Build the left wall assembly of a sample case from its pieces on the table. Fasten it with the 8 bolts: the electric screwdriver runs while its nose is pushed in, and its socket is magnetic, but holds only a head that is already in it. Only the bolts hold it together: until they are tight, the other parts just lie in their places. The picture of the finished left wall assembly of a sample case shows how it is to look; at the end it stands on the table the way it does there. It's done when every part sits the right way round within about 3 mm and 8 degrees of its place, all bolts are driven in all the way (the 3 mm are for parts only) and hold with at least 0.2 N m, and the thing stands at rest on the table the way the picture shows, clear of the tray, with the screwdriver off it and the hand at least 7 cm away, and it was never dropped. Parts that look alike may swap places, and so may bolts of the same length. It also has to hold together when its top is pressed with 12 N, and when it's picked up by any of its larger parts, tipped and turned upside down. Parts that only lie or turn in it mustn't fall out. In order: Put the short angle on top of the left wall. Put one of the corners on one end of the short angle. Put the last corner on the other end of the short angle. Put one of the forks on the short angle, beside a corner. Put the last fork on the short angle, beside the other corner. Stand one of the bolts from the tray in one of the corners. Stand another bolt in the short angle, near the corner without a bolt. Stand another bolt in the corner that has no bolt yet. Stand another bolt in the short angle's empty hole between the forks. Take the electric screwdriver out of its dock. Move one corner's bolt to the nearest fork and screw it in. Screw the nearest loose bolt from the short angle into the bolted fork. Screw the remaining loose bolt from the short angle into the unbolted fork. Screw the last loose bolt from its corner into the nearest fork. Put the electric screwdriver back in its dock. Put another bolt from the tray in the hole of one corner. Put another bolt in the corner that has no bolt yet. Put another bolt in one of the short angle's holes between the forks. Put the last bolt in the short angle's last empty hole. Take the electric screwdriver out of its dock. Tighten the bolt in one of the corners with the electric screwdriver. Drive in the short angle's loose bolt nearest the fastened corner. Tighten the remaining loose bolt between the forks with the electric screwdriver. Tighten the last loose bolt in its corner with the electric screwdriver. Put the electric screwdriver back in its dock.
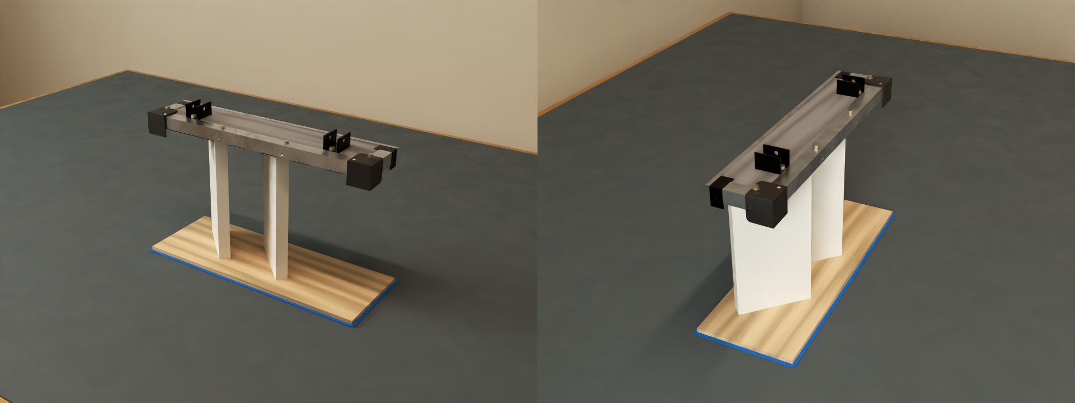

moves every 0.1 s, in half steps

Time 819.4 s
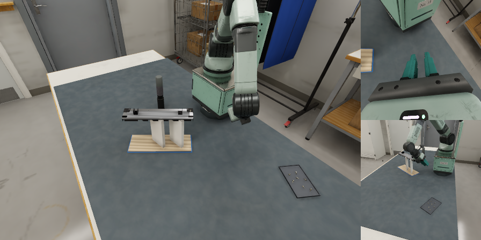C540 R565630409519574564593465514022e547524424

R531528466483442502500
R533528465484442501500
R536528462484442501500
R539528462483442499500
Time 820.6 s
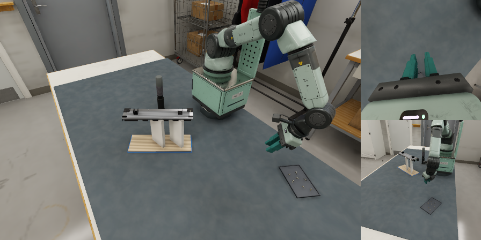C540 R592651383462590519511484598022e580539419

R557544456485442498500
R565546455486442499500
R566548457486442499500
R569550457487442498500
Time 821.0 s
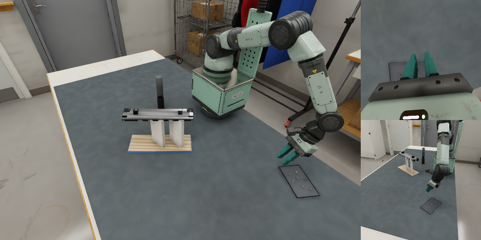C540 R606661375460591493469494595022e591547419

R562550461487450498500
R547548471490462498500
R531546483493474498500
R509534492
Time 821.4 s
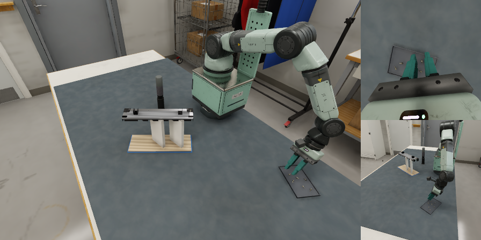C540 R615671369465591479447499585022e598555420

R503526497
R499516499
R500510500
hold
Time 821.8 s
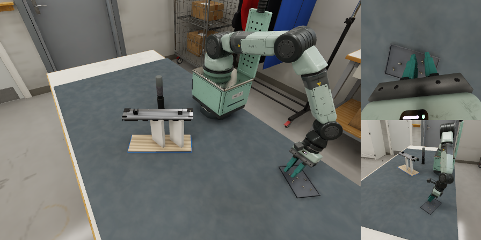C540 R615674369465591478447500585022e599558419

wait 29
R500500500500500500503
R500502500500498500500
R500506500
R499510501499498499500
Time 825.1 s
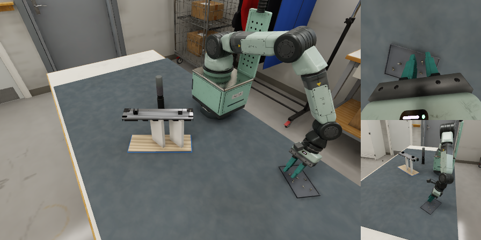C540 R615674369465591478446500584025e599558419

R500510500499500499495
R500508500
R500508500
R500506500
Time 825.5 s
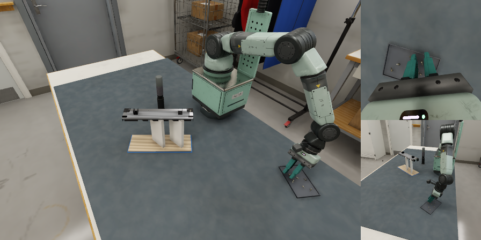C540 R614676369466591478446500584020e599559419

R500506500
R500506500
hold
R500504500
hold
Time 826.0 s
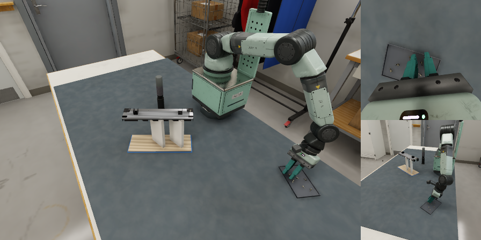C540 R614677369466591478446500584020e599560419

hold
hold
hold
hold
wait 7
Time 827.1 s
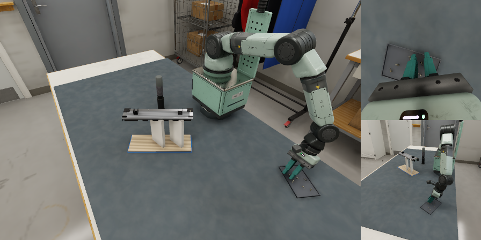C540 R614677369465591478446500584020e599560419

hold
R500504500500500500480
hold
hold
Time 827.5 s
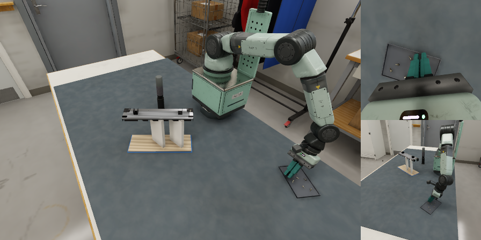C540 R615677369465591478446500584006e599560419

hold
hold
hold
hold
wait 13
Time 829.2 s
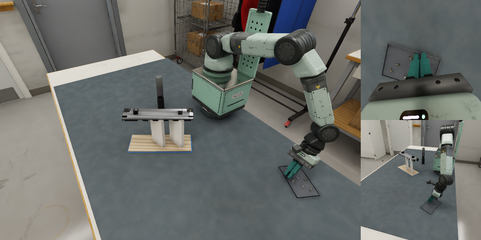C540 R615677369465591478446500584006e599560419

hold
hold
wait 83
R500500500
R500490500
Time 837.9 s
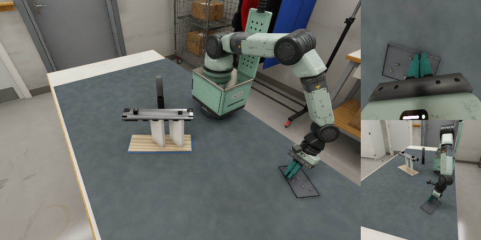C540 R615677369465591478446500584006e599560419

R496478501501504499500
R491466505503516497500
R485464511507532496500
R482470516509544495500
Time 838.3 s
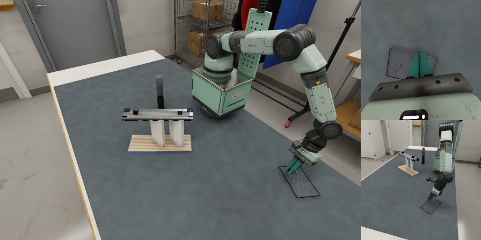C540 R613672371465592484456499590006e596556419

R476472519510554493500
R473474521512558492500
R473474521512558492500
R473474521512556492500
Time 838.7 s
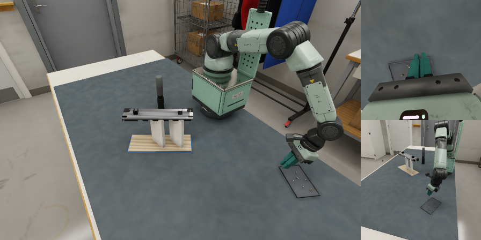C540 R608666375467594504494493600006e589553416

R472472523512556492500
R469470522513558494500
R466468522514558495500
R459466523514558495500
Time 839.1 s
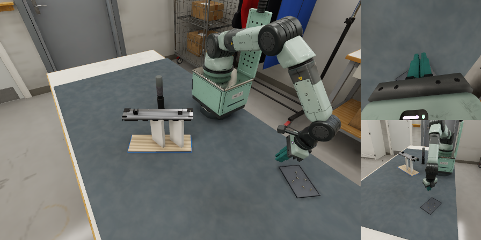C540 R602660379477594524534484593006e579549413

R455464525516556497500
R451460526516556497500
R445460528517554498500
R442460531519554497500
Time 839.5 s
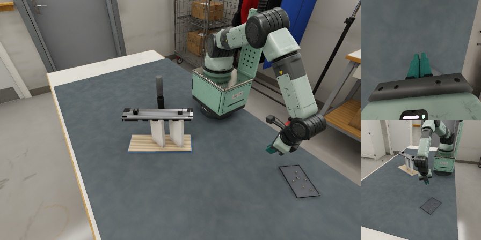C540 R591652384493591540567474570006e567543413

R440460532520556498500
R436458533520556498500
R433458531520556498500e435468515
R432460529521554497500
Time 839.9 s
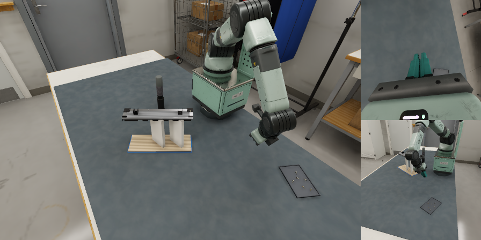C540 R578643391513585551588466534006e552536415

R433462528523554496500
R429462532522556494500
R429462532522554494500
R426460534523554493500
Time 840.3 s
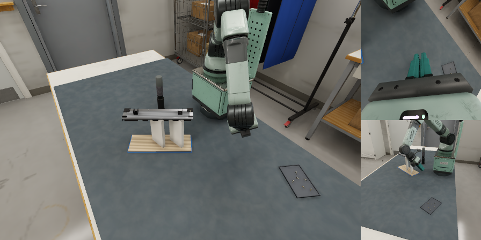C540 R564635397537576554592461493006e538530420

R429460532522554491500
R429464532522554491500
R429466532522552488500
R430468533522552486500
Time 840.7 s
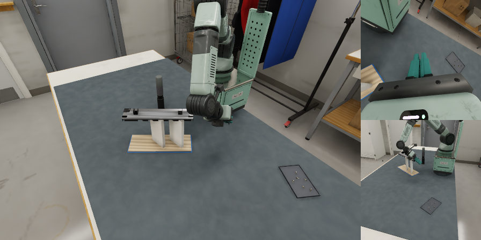C540 R549628404561565546579459453006e523527427

R427468533522554486500
R430470530519552485500
R426472532521554484500
R428474530519554483500
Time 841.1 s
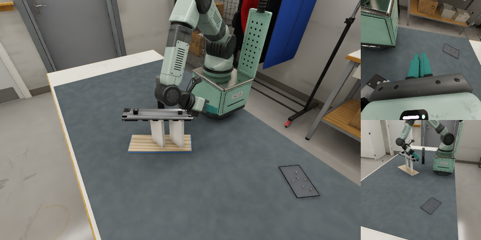C540 R535621410581552527550462422006e510525436

R428476530518552481500e445504541
R425478530515552478500
R426482529514552477500
R423486529512552478500
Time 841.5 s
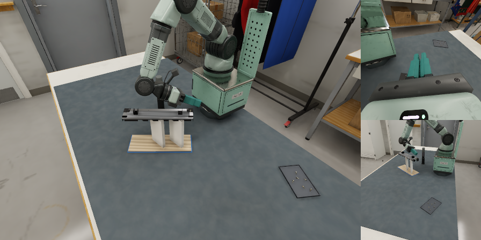C540 R519617416593537498511468406006e498526445

R425490524512552478500
R424492523510552475500
R421492523508554474500
R418494520506554473500
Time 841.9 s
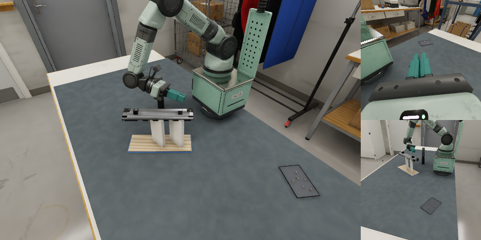C540 R503615421591522466471477407006e487530455

R417500516504552475500
R414504513501552475500e454536542
R415506510498552474500
R416512508497554476500e454536566
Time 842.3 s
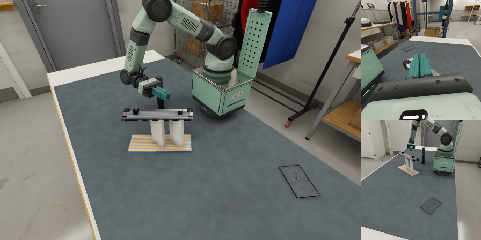C540 R486615423575508434436487425006e477537465

R417516507496554474500
R418520504494552476500
R431524498493544480500
R450530499495532486500e474542534
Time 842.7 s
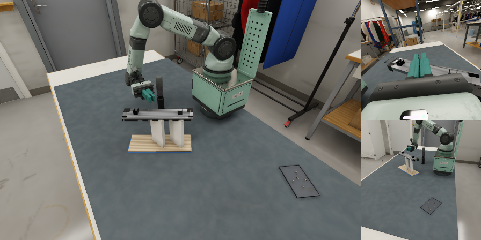C540 R469619424548494412412497452006e469546476

R472534499498520491500e478536533
R487530501
R497520500500502500500e491518517
R500512500
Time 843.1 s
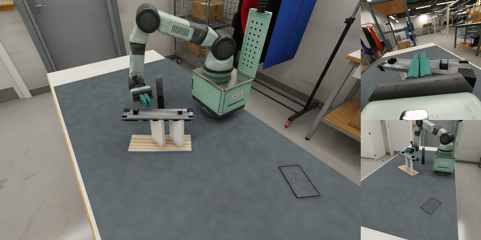C540 R466625424540491409408500460006e466552481

R500508500
R501504499
hold
hold
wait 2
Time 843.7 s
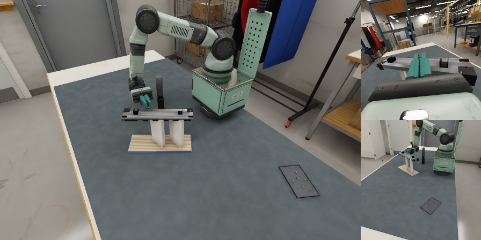C540 R466626424540492409408500460006e465553481

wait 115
R499502501
R500504503
R500504503
R499504501
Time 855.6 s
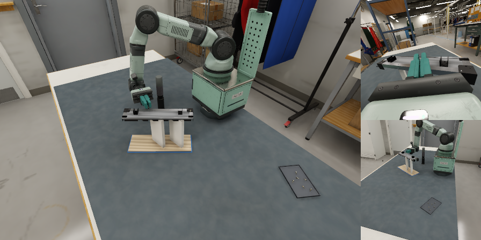C540 R466626424540491409408500460006e465553482

R499504501
R500504500
R500504500
hold
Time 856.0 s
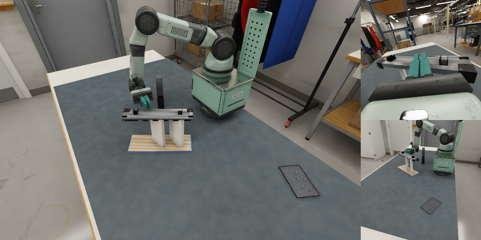C540 R465627424540491409408500460006e465554482

hold
R499500501
R499502501
R500502500
hold
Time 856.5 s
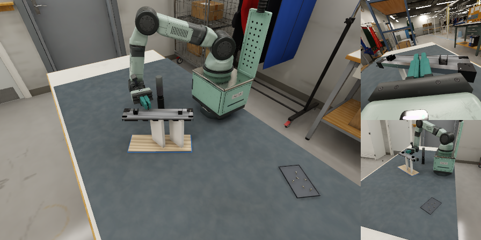C540 R465628424540491409408500460006e465554482

hold
hold
hold
hold
